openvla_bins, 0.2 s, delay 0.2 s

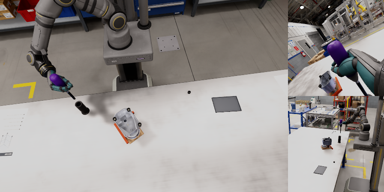R -322 -46 688, 97 20 9, -15 89 -43, 0, tips 13 37 102, 18 48 103, 3 38 103. Base. Camera 870, -4 -46 -89

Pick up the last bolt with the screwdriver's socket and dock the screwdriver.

129 127 128 128 128 128 0 128 128 128 128 128 128 128 128 128 128 128 128
